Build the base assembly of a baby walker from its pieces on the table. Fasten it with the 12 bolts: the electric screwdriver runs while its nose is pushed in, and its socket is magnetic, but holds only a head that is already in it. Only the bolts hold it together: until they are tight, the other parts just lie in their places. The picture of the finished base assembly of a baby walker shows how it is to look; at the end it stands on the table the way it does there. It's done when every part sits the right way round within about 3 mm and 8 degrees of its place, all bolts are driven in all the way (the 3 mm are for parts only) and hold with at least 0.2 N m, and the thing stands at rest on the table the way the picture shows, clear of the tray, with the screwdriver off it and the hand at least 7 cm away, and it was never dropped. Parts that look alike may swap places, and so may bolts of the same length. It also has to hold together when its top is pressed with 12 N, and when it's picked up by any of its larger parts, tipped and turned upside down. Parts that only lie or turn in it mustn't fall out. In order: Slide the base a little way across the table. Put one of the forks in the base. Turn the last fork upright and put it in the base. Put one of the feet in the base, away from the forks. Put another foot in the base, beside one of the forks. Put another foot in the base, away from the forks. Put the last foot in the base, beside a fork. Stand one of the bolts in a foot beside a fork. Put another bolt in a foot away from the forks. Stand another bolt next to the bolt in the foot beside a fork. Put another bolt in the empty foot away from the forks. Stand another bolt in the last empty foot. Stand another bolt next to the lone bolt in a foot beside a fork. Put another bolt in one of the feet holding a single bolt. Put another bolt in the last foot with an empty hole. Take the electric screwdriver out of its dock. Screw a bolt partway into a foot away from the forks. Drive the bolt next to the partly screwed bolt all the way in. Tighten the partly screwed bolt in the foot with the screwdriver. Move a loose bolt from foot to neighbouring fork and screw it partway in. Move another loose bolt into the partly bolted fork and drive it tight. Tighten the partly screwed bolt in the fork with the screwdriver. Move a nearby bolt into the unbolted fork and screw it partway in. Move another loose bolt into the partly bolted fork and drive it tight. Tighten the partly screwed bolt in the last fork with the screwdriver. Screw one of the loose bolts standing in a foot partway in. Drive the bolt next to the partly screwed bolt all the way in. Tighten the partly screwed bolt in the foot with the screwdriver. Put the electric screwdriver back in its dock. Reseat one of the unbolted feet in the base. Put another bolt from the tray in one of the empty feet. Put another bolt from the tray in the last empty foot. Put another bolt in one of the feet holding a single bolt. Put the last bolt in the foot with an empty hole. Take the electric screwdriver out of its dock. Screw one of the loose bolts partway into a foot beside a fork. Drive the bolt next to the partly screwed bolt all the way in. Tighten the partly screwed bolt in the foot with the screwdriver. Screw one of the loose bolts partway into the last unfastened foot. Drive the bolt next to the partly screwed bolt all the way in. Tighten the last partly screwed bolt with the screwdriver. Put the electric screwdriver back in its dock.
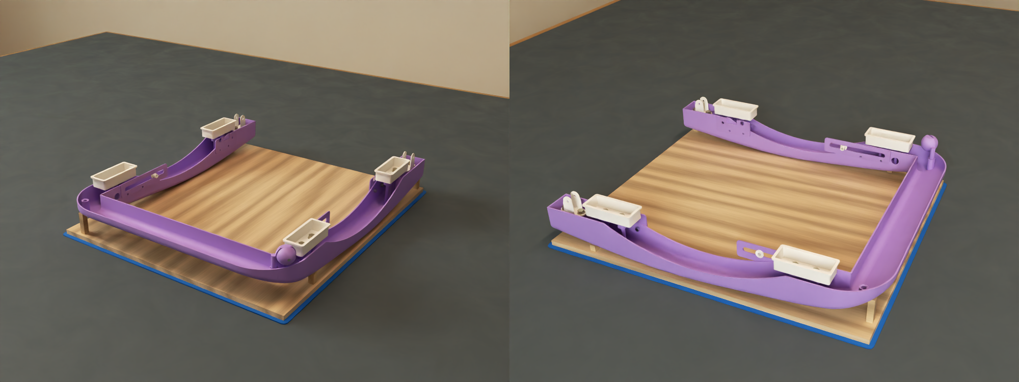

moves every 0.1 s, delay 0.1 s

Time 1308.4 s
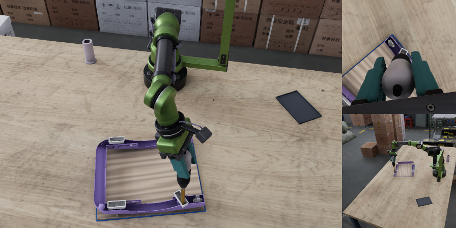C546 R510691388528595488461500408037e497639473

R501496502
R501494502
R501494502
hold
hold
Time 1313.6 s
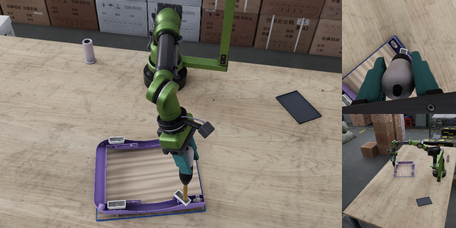C546 R511689389528595487461499408037e498637475

hold
hold
R500498501
hold
R500499500
hold
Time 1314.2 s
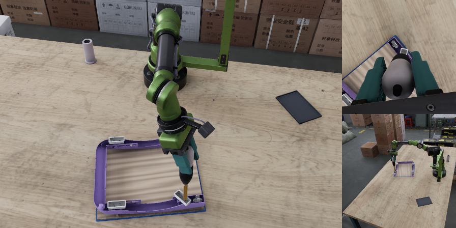C546 R511689390529595488461500408037e498637474

hold
hold
R500500500
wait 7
Re505500500
hold
hold
hold
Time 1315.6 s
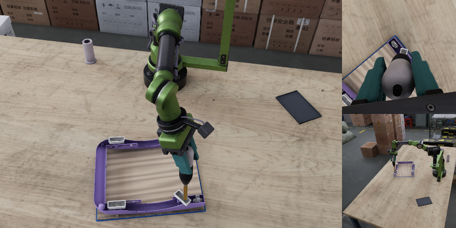C546 R511689389529595488461500408037e499637474

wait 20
R500499500
R500496500
R500492500
R499487500500501500500
R499487500500504500500
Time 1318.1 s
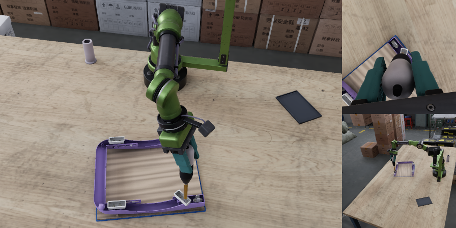C546 R511687389528595488461500408037e499637474

R499492499500507500500
R500496499500510500500
R499498500500514500500
R499499500500516500500
R498499499500517500500
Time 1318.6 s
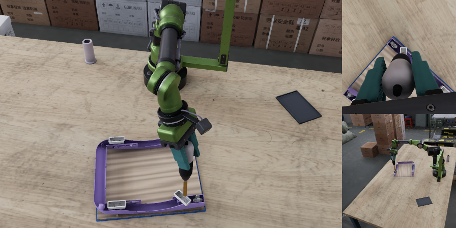C546 R511684389526595483444500417037e500635476

R498499499500517501500
R498498500500517500500
R498499500500515500500
R499499500500512500500
R499498500500508500500
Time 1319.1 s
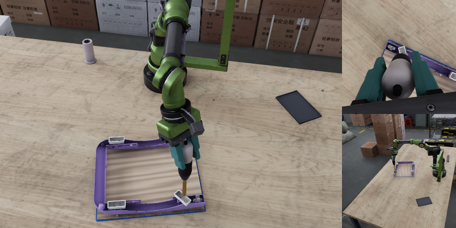C546 R510684389519595476422500438037e503632480

R499499500500504500500
R499499500500502500500
R500499500
hold
hold
hold
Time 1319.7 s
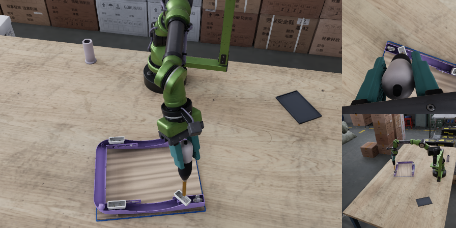C546 R510684389518595475418500443037e504631481

hold
hold
hold
hold
hold
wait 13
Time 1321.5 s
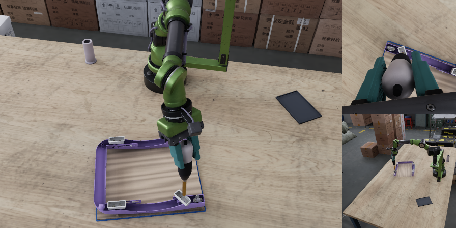C546 R510684389518595475418500442037e504631481

hold
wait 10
R500500500
R500501499
R500504499
R500507498
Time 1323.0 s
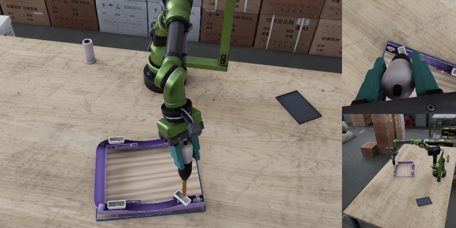C546 R510685389518595475418500442037e504631481

R501508498500500499500
R501506499
R500503500
hold
hold
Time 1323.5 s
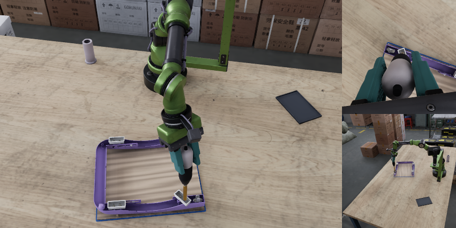C546 R510689388519595475418501443037e504632480

hold
hold
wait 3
R500499499501500500500
hold
hold
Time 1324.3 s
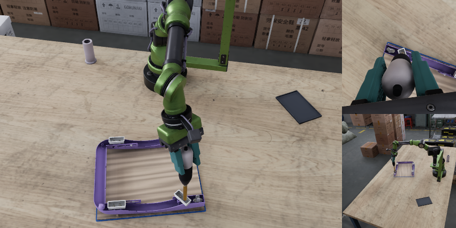C546 R510688388519595476418501442037e504632479

hold
hold
hold
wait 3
R500499499501500500500
hold
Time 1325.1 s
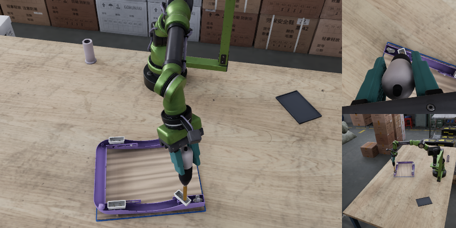C546 R510689388519595476418502442037e504633479

hold
hold
hold
hold
hold
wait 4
